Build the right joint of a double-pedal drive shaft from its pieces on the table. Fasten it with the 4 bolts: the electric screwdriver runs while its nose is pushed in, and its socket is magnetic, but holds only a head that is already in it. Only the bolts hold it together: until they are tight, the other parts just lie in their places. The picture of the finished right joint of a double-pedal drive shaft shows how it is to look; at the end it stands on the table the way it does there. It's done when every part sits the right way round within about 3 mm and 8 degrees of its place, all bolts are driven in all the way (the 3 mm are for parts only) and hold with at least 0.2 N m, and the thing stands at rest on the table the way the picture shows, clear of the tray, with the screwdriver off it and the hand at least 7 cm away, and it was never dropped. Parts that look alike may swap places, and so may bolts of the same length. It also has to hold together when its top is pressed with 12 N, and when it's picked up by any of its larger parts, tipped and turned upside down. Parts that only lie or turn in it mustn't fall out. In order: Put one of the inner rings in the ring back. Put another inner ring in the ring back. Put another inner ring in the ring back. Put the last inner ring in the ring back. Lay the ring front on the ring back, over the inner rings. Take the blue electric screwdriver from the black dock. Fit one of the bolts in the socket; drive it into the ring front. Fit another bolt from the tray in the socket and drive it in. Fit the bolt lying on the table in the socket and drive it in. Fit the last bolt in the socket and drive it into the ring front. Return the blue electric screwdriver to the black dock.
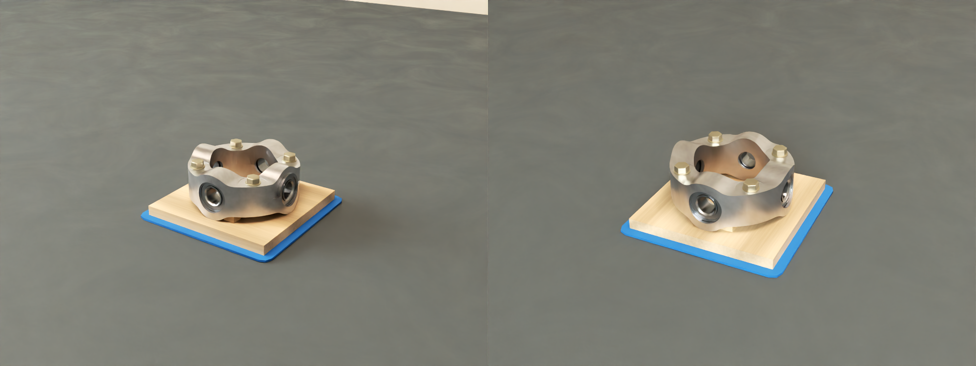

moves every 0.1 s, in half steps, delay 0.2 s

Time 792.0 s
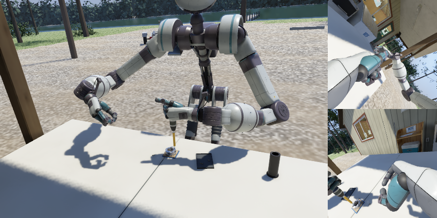C523 R430617504576564492489501401000t524543634i527574636m509555593e404604646 L491607519453499588588492547000t584382598i532456578m506456575e639638533

hold
hold
hold
hold
hold
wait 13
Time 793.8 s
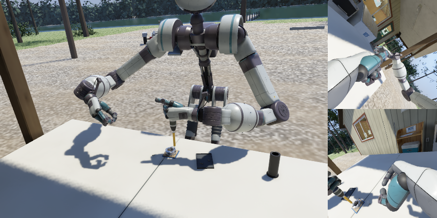C523 R430617504576564492489501401000t524543634i527574636m509555593e404604646 L491607519453499588588492547000t584382598i532456578m506456575e639638533

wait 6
L499502504
L497504507
hold
L500502502
hold
L500502500
L500502502
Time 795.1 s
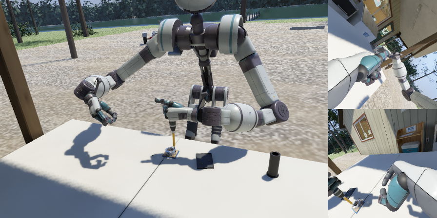C523 R430617504576564492489501401000t524543634i527574636m509555593e404604646 L491608519453499588588492547000t584382598i532456578m506456575e639639534

L498502502
L500502502
hold
L500502500
L498502500
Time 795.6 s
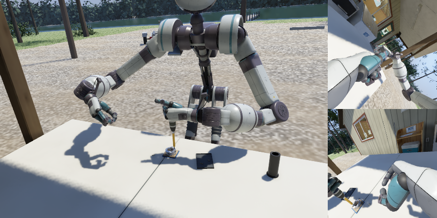C523 R430617504576564492489501401000t524543634i527574636m509555593e404604646 L491609520453499588588492547000t584382598i532456578m506456575e639639534

L500502500
L500502500
L500502500
L500502500
hold
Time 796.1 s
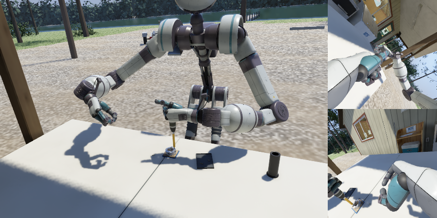C523 R430617504576564492489501401000t524543634i527574636m509555593e404604646 L491609520453499588588492547000t584382598i532456578m506456575e639639535

hold
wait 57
L500500500
L500502500
L500506500
L500508500
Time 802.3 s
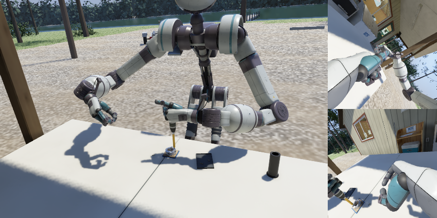C523 R430617504576564492489501401000t524543634i527574636m509555593e404604646 L491610520453499588588492547000t584382598i532456578m506456575e639639535

L500508500
L500510500
L500510500
R500500500
hold
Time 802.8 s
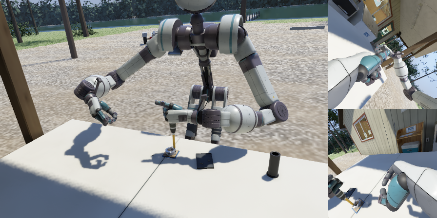C523 R430617505576564492489501401000t524543634i527574636m509555593e404604646 L491611520453500588588493547000t584382598i532456578m507456575e639639535

L500506498
L502508498
hold
hold
L500506498
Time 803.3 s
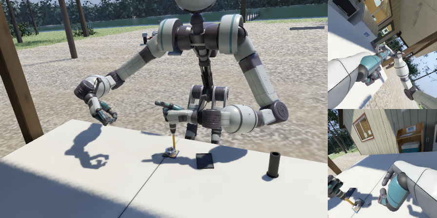C523 R430617505576564492489501401000t524543634i527574636m509555593e404604646 L491612520453501588588493547000t584382598i532456578m507456575e639639535

L498508498
hold
hold
hold
hold
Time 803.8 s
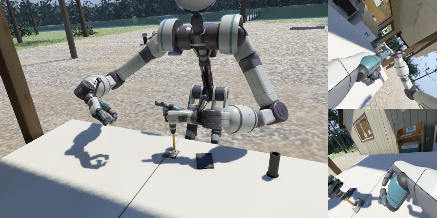C523 R430617505576564492489501401000t524543634i527574636m509555593e404604646 L491612520453501588588493547000t584382598i532456578m507456575e639639535

L500506500
hold
hold
L502506498
hold
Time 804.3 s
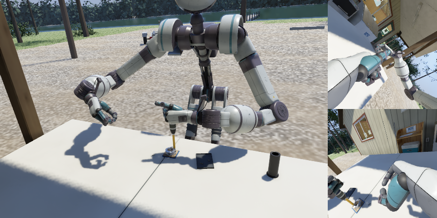C523 R430617505576564492489501401000t524543634i527574636m509555593e404604646 L491612520453501588588493547000t584382598i532456578m507456575e639639535

L500506498
hold
hold
hold
hold
